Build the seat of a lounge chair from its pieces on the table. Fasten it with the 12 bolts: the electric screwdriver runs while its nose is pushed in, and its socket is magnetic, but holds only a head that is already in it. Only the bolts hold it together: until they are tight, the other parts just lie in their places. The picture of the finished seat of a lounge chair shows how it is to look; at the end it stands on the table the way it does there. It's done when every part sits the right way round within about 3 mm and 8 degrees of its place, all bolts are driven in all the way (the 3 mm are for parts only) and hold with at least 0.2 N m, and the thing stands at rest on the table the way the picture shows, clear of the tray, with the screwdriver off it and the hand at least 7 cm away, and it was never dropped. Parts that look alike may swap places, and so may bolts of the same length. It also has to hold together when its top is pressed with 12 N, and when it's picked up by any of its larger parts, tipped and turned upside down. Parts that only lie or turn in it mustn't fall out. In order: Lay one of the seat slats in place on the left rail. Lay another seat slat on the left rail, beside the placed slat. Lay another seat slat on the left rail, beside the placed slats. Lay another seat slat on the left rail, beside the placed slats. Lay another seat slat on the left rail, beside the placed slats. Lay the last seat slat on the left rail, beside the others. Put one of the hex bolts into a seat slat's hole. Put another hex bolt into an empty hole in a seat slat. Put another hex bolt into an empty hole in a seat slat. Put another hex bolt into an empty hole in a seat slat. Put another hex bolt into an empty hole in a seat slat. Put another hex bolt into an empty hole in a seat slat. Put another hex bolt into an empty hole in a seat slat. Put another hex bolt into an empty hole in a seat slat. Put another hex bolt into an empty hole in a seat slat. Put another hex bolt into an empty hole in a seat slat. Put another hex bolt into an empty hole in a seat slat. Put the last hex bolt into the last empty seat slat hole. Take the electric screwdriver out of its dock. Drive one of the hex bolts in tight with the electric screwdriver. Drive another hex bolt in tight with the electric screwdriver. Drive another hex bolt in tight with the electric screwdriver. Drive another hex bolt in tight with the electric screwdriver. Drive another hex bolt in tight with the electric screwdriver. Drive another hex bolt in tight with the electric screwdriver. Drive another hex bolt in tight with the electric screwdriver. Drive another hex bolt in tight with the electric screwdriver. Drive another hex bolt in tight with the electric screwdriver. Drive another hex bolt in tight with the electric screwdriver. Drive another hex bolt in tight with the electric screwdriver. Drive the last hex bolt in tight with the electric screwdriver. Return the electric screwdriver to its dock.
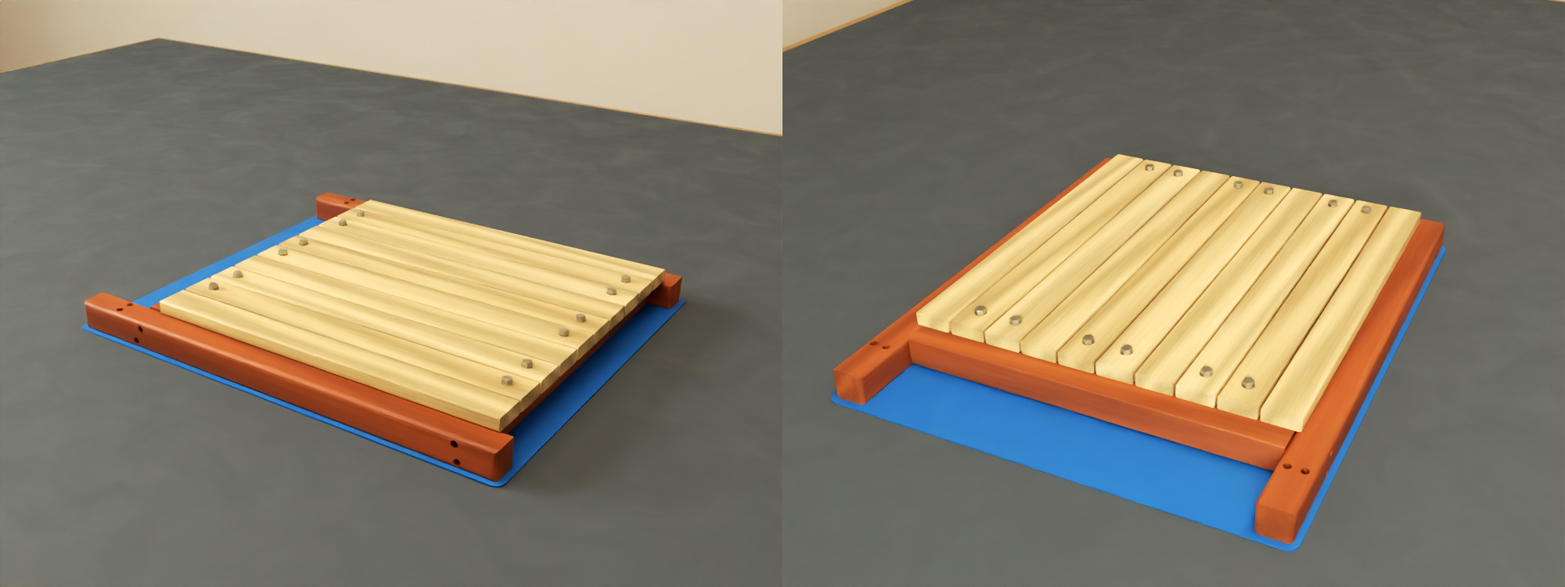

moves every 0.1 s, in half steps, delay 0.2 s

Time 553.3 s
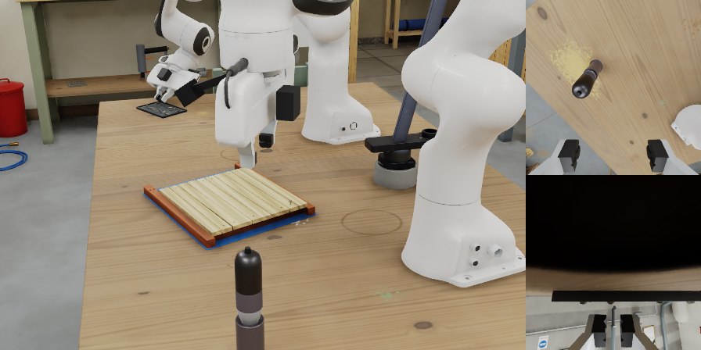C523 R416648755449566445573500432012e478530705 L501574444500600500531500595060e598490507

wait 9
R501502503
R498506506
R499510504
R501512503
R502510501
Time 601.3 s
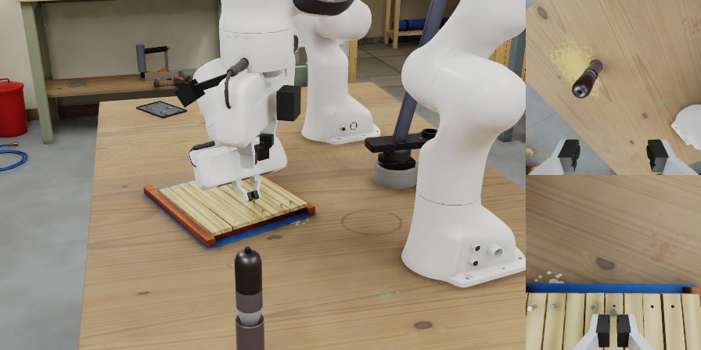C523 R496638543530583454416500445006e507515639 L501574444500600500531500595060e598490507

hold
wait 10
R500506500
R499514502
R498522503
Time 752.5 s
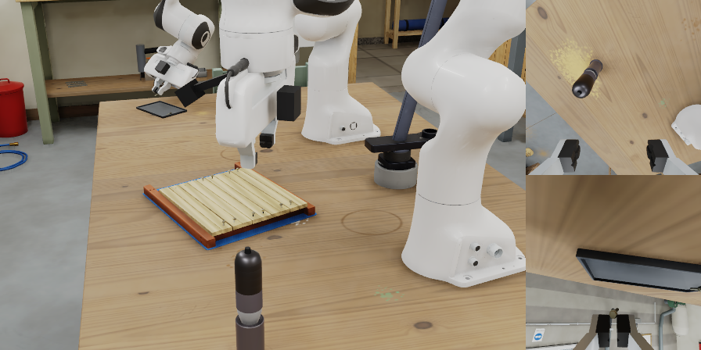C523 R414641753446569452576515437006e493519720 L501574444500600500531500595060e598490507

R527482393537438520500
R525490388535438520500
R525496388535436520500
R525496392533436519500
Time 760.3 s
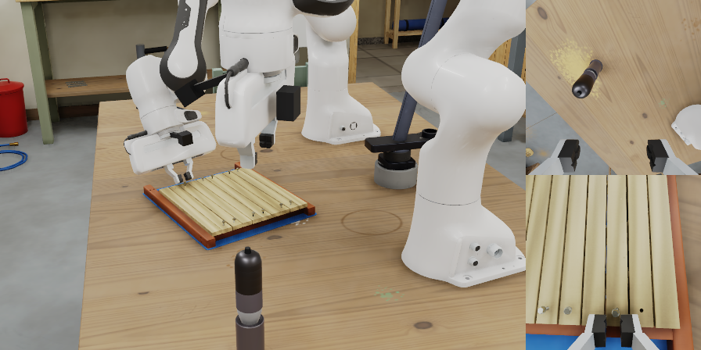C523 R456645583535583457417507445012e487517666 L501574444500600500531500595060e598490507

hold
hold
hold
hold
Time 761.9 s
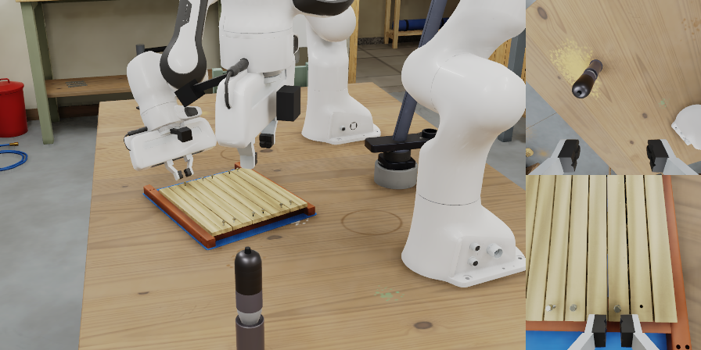C523 R456642584534583456414508449012e489516666 L501574444500600500531500595060e598490507

R478482600520578480500
R479490608520582477500
R480496611518584476500
R478502610516584475500
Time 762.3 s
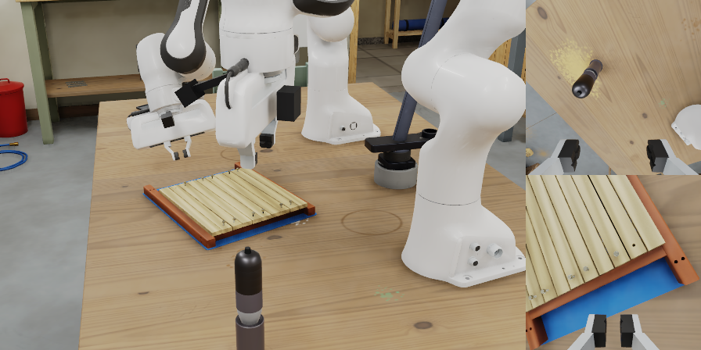C523 R453636600523586454403524496012e498506671 L501574444500600500531500595060e598490507

R478504610512584474500
R478502610509584475500
R479502608505584474500
R478502607502584475500
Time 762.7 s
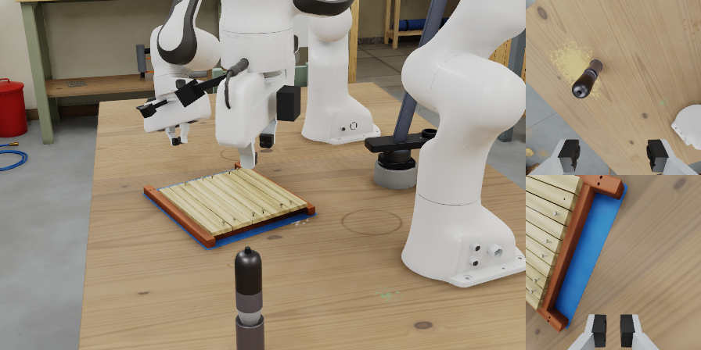C523 R449636623510587452425538554012e504501675 L501574444500600500531500595060e598490507

R478504610499584473500
R477504612496582473500
R479506613493582474500
R480504611489582473500
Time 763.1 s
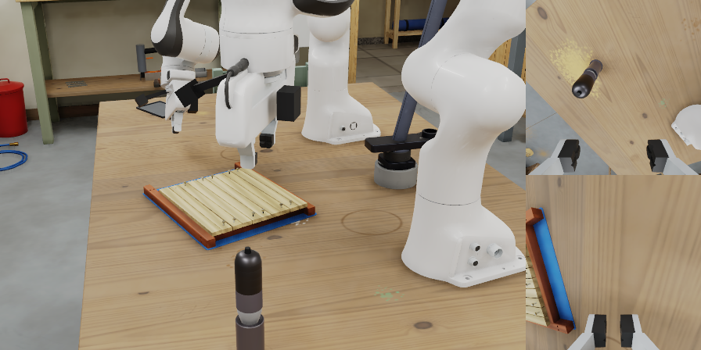C523 R444637646496587450479548585012e508499680 L501574444500600500531500595060e598490507

R478504610486582474500
R478506610483582472500
R477506609480580472500
R476504611477580473500
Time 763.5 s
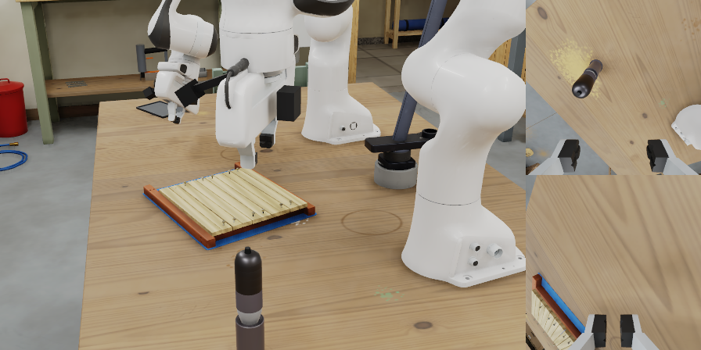C523 R439638669482584449539553575012e508498687 L501574444500600500531500595060e598490507

R477502609473578473500
R479502608470578473500
R479500608467576474500
R478500610464574472500
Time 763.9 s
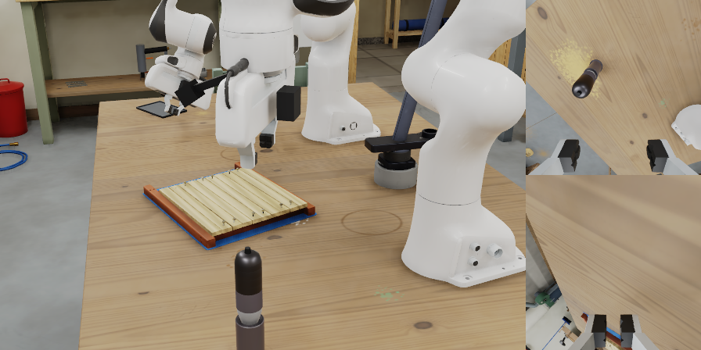C523 R435639692470580448582550528012e506500695 L501574444500600500531500595060e598490507

R478506610461574472500
R479512608458572473500
R482524601457568474500
R484534590459562475500
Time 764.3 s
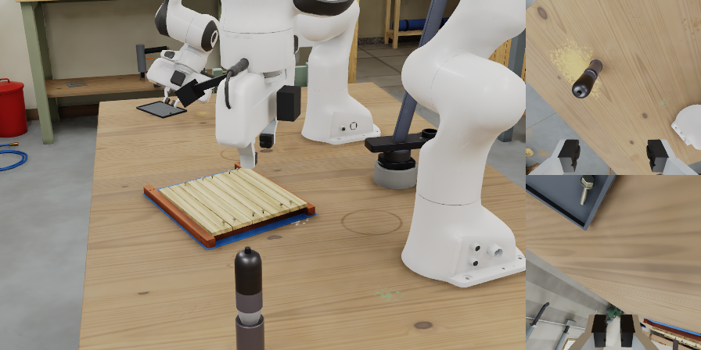C523 R430639714457574448590530468012e504503704 L501574444500600500531500595060e598490507

R487538563465550480500
R494534534479528489500
R498524511492512497500
hold
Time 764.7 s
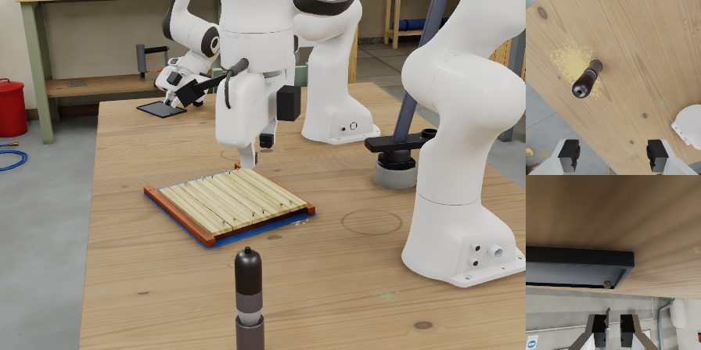C523 R427646731448567448571501430012e499511714 L501574444500600500531500595060e598490507

hold
hold
hold
L500500500
hold
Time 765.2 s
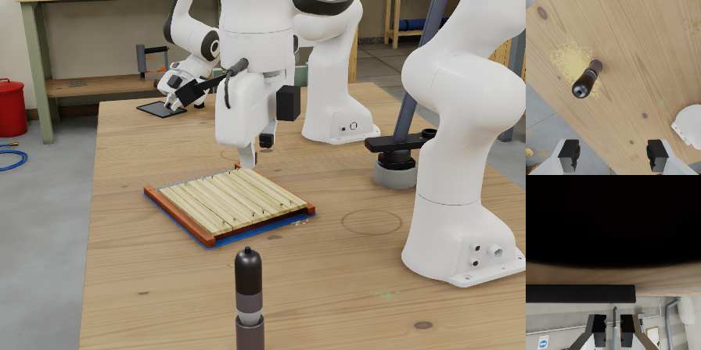C523 R427648731446567448570500428012e497513716 L501574444500600500531500595060e598490507

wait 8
R500502500498500499500
R499502502493498493500
R498504503488498490500
R496508502486498488500
R499510502489498491500
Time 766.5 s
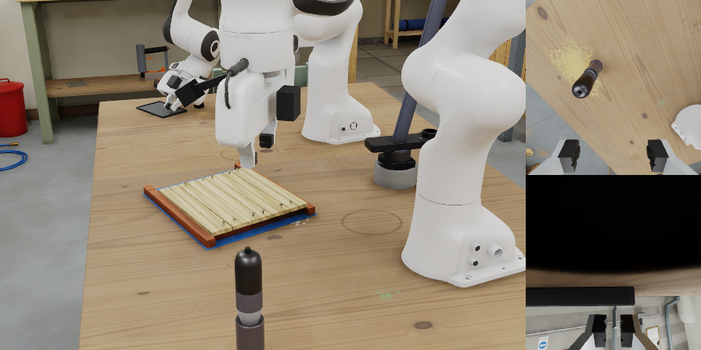C523 R427648731448567446570497429012e497514716 L501574444500600500531500595060e598490507

R499506502
R499502502
R497502501
R496500502
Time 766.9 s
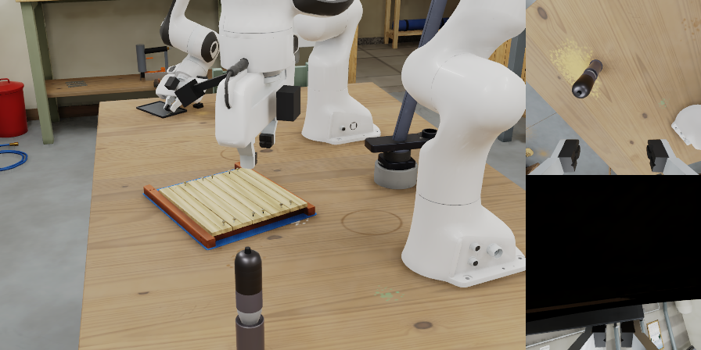C523 R426650732453566441570487430012e495516718 L501574444500600500531500595060e598490507

R495500504
R494500506
R493500507
R493500507
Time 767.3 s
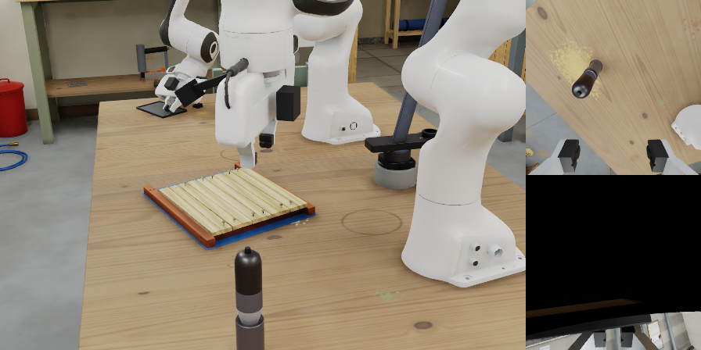C523 R426650732453566441570488430012e495517718 L501574444500600500531500595060e598490507

R494500506
R496500507
R497500505
R498500503
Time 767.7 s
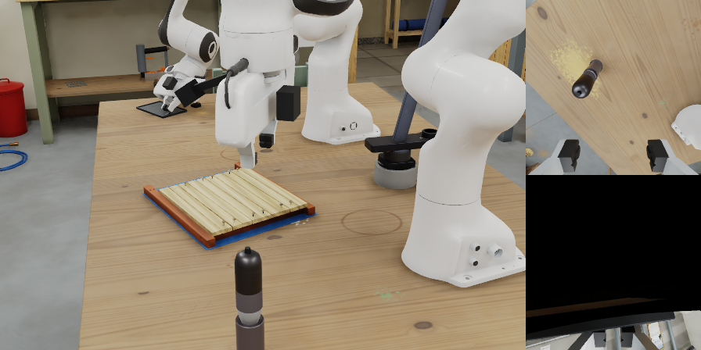C523 R424650733453566441570488430012e495517719 L501574444500600500531500595060e598490507

hold
hold
hold
hold
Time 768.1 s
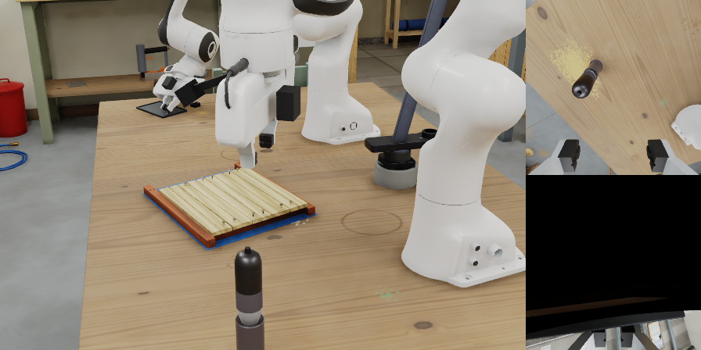C523 R424650734453566441570488430012e494518719 L501574444500600500531500595060e598490507

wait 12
R500500500500498500500
R500500500503490502500
R501502498506482506500
R503502495506476509500
R506504494506476509500
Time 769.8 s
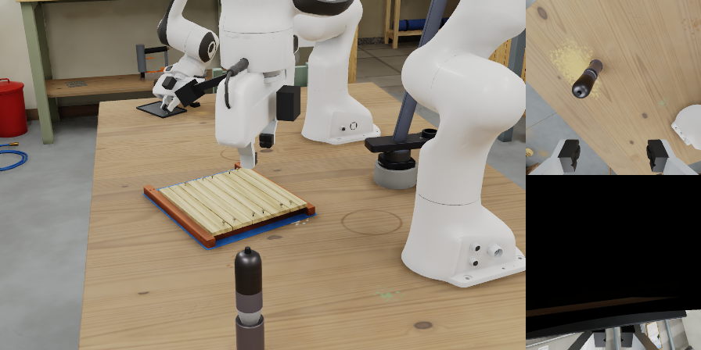C523 R424650734454566440572489432012e494518719 L501574444500600500531500595060e598490507

R503502495506476509500
R502502497507476507500
R501500498504484505500
hold
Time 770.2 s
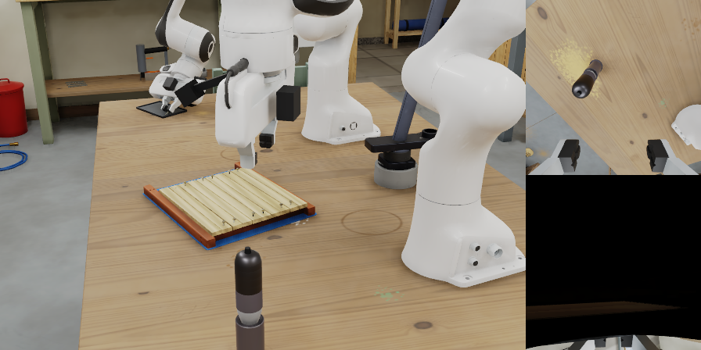C523 R425651733461566436583496445012e494519719 L501574444500600500531500595060e598490507

R502502501500500500500
hold
R500500500500500500488
hold
hold
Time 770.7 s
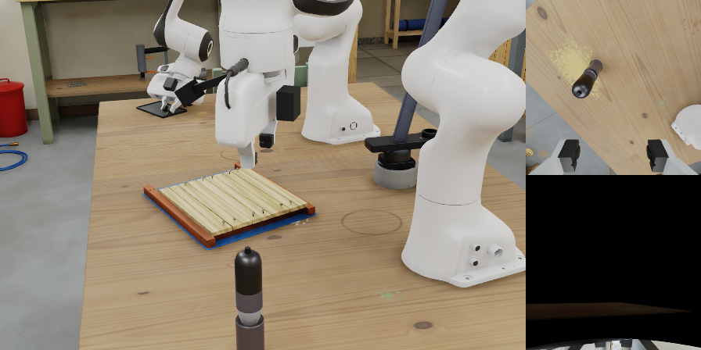C523 R425651733464567435587499451012e493519720 L501574444500600500531500595060e598490507

hold
hold
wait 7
R500494500
R501486498
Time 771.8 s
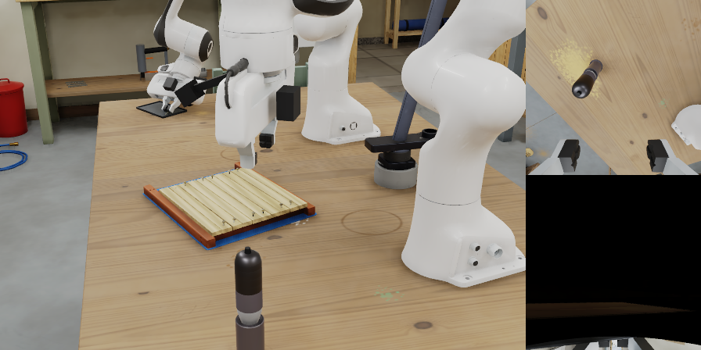C523 R425651733464567435587499451006e493519720 L501574444500600500531500595060e598490507

R500468493507490507500
R500450486513476516500
R502440463521460526500
R511442436527448532500
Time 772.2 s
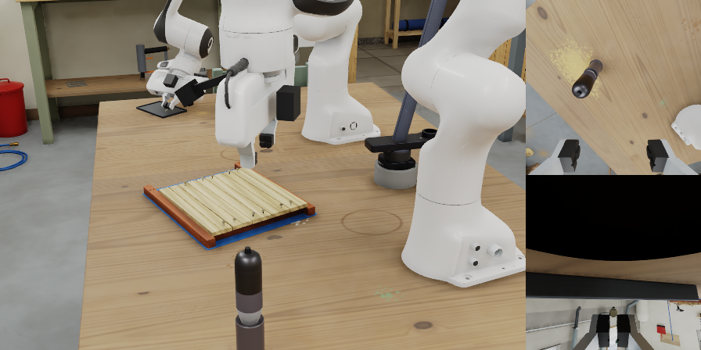C523 R425646732464567435589504456006e495517718 L501574444500600500531500595060e598490507

R515454407529440536500
R519468398529438536500
R521484392525436535500
R521492392525436535500
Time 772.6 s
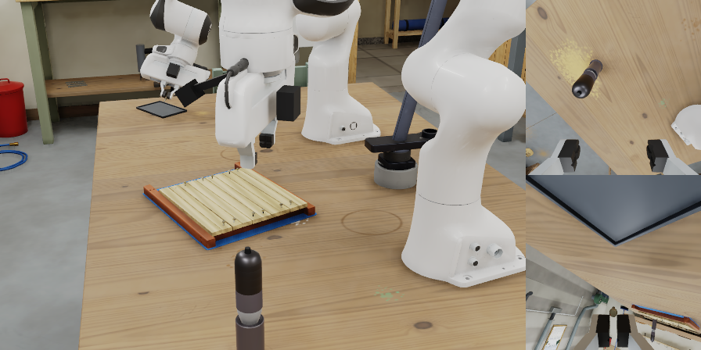C523 R427635718472572437595532495006e502507710 L501574444500600500531500595060e598490507

R519496391522436536500
R518494388520436535500
R519496391519434534500
R519498391518434535500
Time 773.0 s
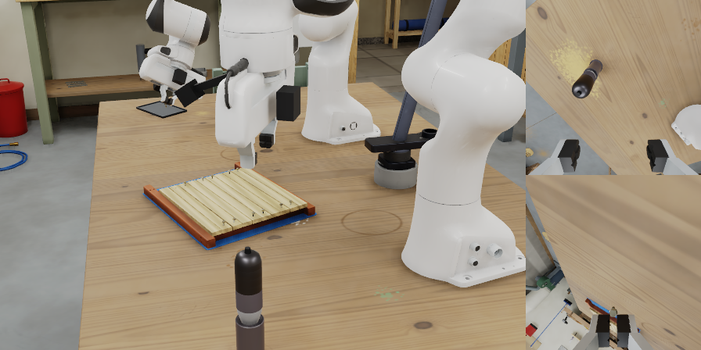C523 R431634696481576438574553543006e506501700 L501574444500600500531500595060e598490507

R518500392514434533500
R516500391513434532500
R515498393510432533500
R518498392510432533500
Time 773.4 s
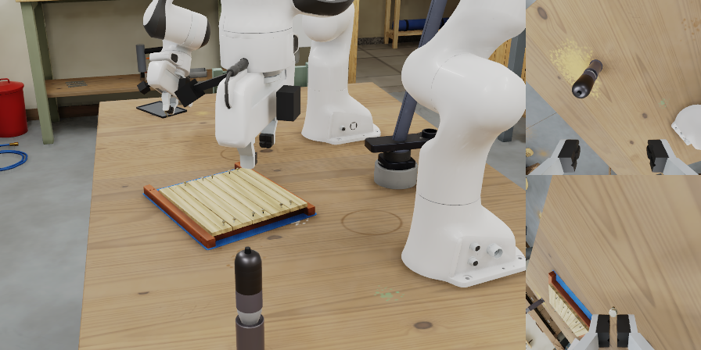C523 R435633673491580441530559575006e508499692 L501574444500600500531500595060e598490507

R521498392507432533500
R519498391505432532500
R519498391504432531500
R518496388502430530500
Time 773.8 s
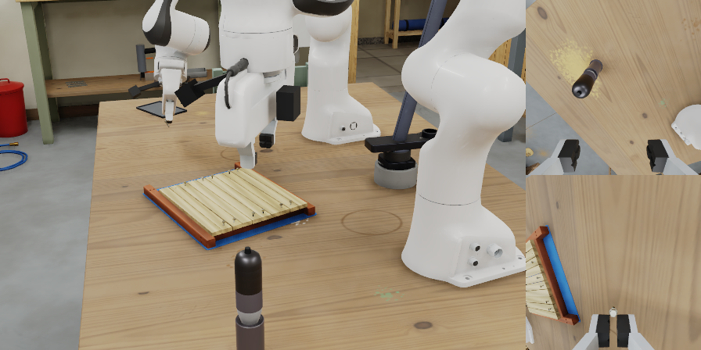C523 R439633650500583444475554580006e508498685 L501574444500600500531500595060e598490507

R518498388499430531500
R517498389495430530500
R519498391493430529500
R516494391493430529500
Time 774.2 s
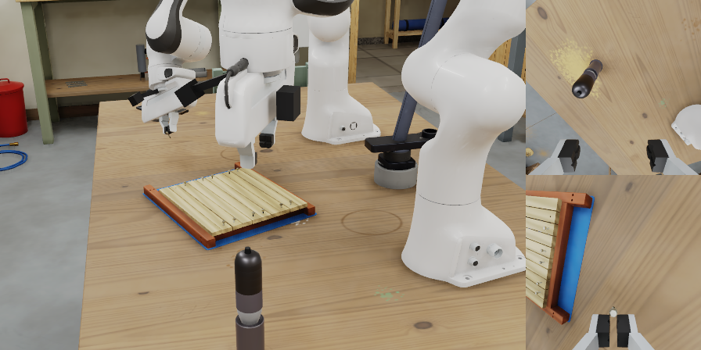C523 R443632627510584447428542555006e506499679 L501574444500600500531500595060e598490507

R518494392491430528500
R517498394490430527500
R517502397487430527500
R517506397485432526500
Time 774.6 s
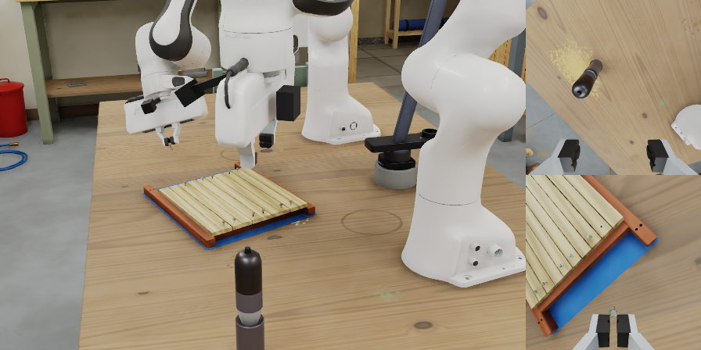C523 R447631604519584450404526507006e502503674 L501574444500600500531500595060e598490507

R515516404484436525500
R515528419484442521500
R509530449488462514500
R503526478493482507500
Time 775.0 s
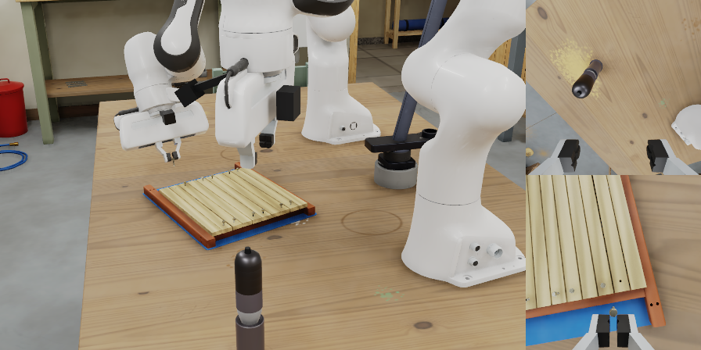C523 R450634584528584453410506458006e495509668 L501574444500600500531501595060e598490507

R498516496
hold
hold
R499500502502500501500
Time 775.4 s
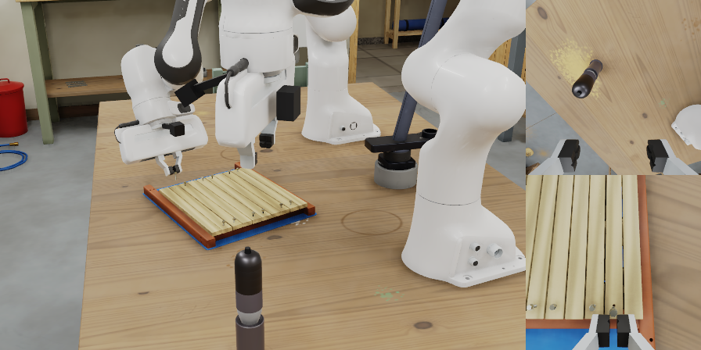C523 R451638579530583453416500446006e489515666 L501574444500600500531500595060e598490507

hold
hold
hold
hold
hold
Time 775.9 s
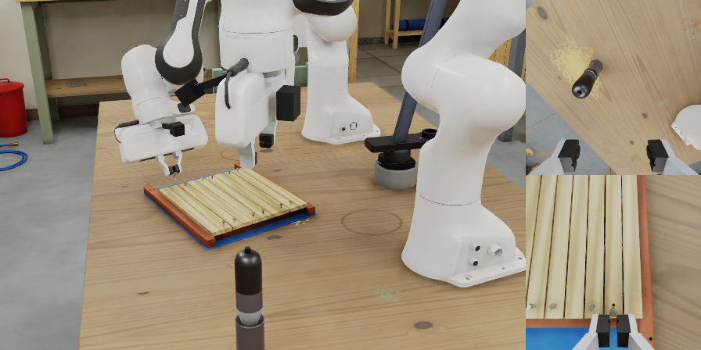C523 R451638579530584454416500446006e489515665 L501574444500600500531500595060e598490507

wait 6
R500502500
R499506502
R499510502
R499516502
R500520500
R500520500
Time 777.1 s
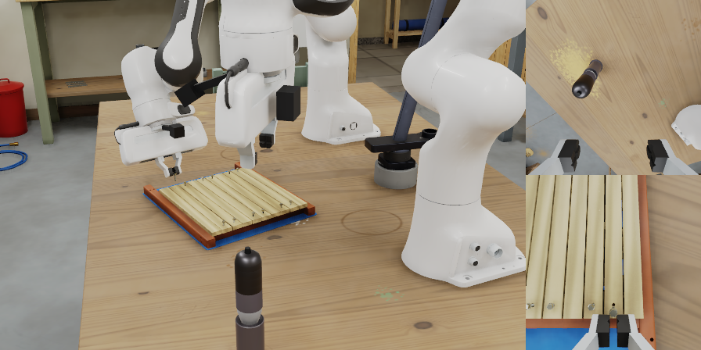C523 R451640579530584454416500446006e489516665 L501574444500600500531500595060e598490507

R500512500
R500508500
R500504500
R500504500
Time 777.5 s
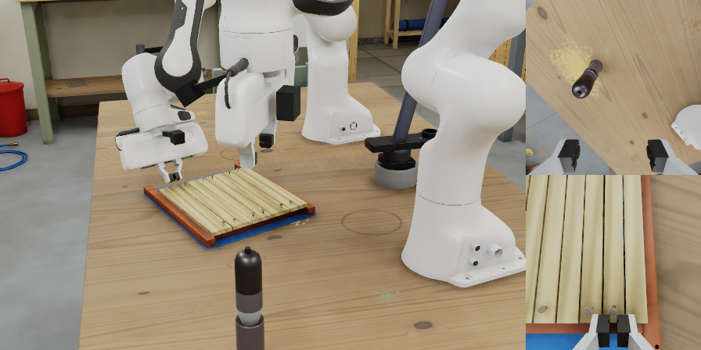C523 R451643579530584454416500446006e487518665 L501574444500600500531500595060e598490507

R500504500
R500506500
hold
hold
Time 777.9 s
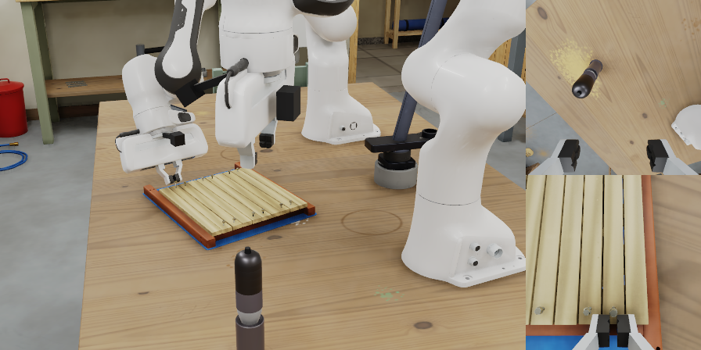C523 R451644579530584454416500446006e486519665 L501574444500600500531500595060e598490507

hold
hold
hold
R500500500500498500514
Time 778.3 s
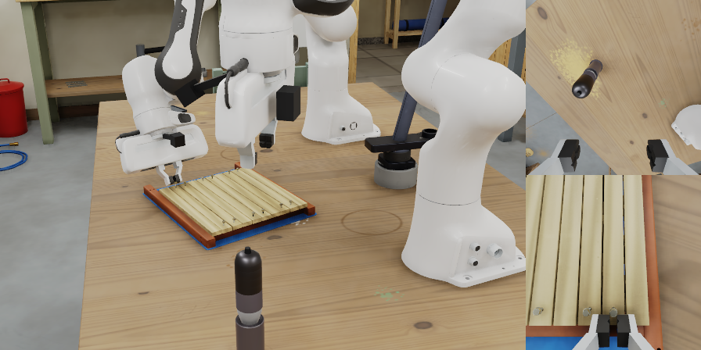C523 R451644579530584454416500446006e486519665 L501574444500600500531500595060e598490507

R500500500500498500505
hold
hold
hold
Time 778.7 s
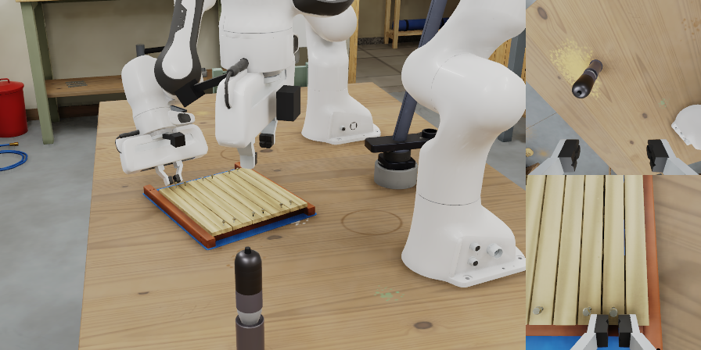C523 R451644579530584454416500445016e486519665 L501574444500600500531500595060e598490507

hold
hold
hold
hold
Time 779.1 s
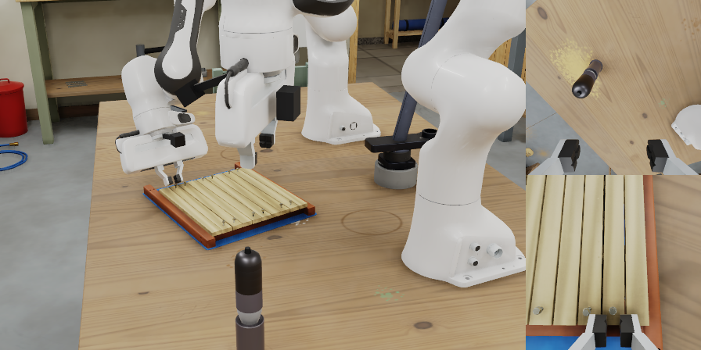C523 R451645579530584454416500445011e486519665 L501574444500600500531500595060e598490507

hold
hold
hold
hold
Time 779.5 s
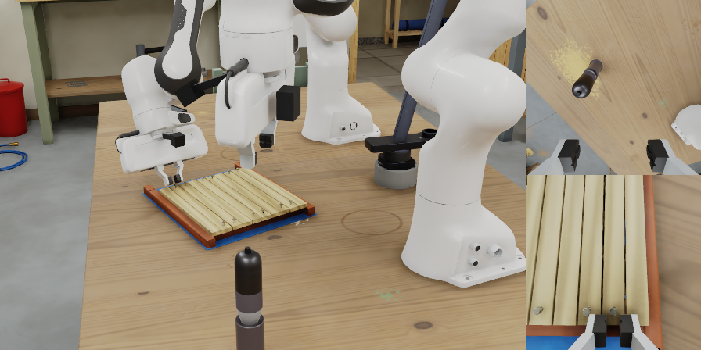C523 R451645579530584454416500445011e486519665 L501574444500600500531500595060e598490507

hold
hold
hold
hold
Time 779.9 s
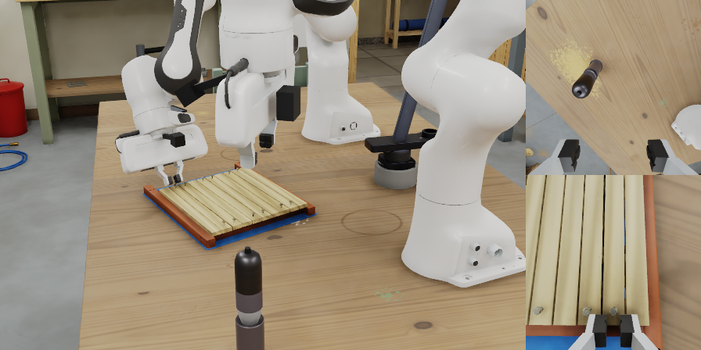C523 R451645579530584454416500445011e486519665 L501574444500600500531500595060e598490507

hold
hold
hold
hold
